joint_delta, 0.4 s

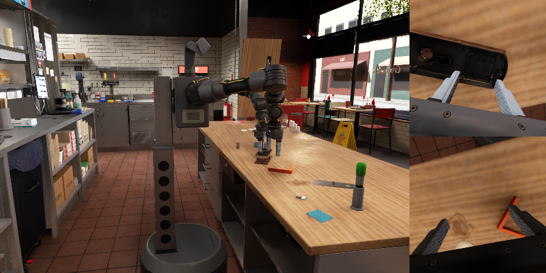R joints 107 43 -120 120 -68 2 164, 451 -300 910, 1 0 -100, 0 100 0, 110. L joints 96 -3 -117 86 -64 8 -32, 501 8 846, -1 1 -100, -52 -86 -1, 64. Torso joints 722. Base. Camera -139 -1660 1272, 16 97 -19, 99 -16 0

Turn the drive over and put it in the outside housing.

R499500500499501500500500 L505500504501496506500500 B500500500
